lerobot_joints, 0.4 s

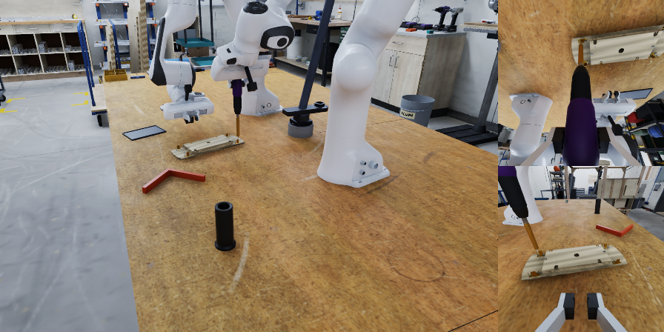R joints -1 26 8 147 92 71 8, 401 -134 76, -4 96 -26, 100 4 -1, 14. L joints 35 -22 28 163 67 22 -80, 271 13 228, 5 -48 -88, 100 9 0, 34. Camera 692 1173 509, -33 -84 -44, -93 37 0
{"right_j1.pos": -0.9, "right_j2.pos": 25.7, "right_j3.pos": 8.4, "right_j4.pos": 147.1, "right_j5.pos": 92.2, "right_j6.pos": 71.0, "right_j7.pos": 7.9, "right_grip.pos": 17, "left_j1.pos": 35.4, "left_j2.pos": -22.4, "left_j3.pos": 28.4, "left_j4.pos": 162.7, "left_j5.pos": 66.5, "left_j6.pos": 21.9, "left_j7.pos": -80.2, "left_grip.pos": 43}

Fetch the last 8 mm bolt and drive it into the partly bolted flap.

{"right_j1.pos": -0.8, "right_j2.pos": 25.6, "right_j3.pos": 8.4, "right_j4.pos": 147.2, "right_j5.pos": 92.2, "right_j6.pos": 71.0, "right_j7.pos": 7.9, "right_grip.pos": 17, "left_j1.pos": 35.3, "left_j2.pos": -22.5, "left_j3.pos": 28.5, "left_j4.pos": 162.7, "left_j5.pos": 66.3, "left_j6.pos": 22.1, "left_j7.pos": -80.0, "left_grip.pos": 0}
